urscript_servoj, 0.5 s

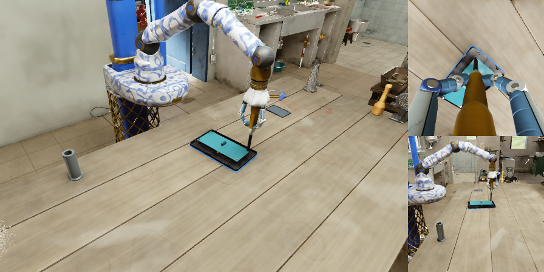R joints -14 53 -14 62 14 66 73, 654 76 159, 0 2 -100, 29 -96 -2, 21, tips 0 -20 146, 15 10 146, -16 8 146. Torso joints 530. Base. Camera 1153 -641 679, -60 56 -57, 66 75 4
servoj([-0.2445, 0.9175, -0.2492, 1.0869, 0.2380, 1.1584, 1.2670])
rq_move(217)
set_thumb([0.000, -0.020, 0.146])
set_index([0.015, 0.010, 0.146])
set_middle([-0.016, 0.008, 0.146])
set_torso([0.530])
set_base([0.000, 0.000, 0.0000])

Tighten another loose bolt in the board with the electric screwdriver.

servoj([-0.2445, 0.9073, -0.2504, 1.0811, 0.2368, 1.1707, 1.2683])
rq_move(207)
set_thumb([0.000, 0.013, 0.125])
set_index([-0.023, -0.013, 0.111])
set_middle([0.022, -0.013, 0.111])
set_base([0.000, 0.000, -0.0001])
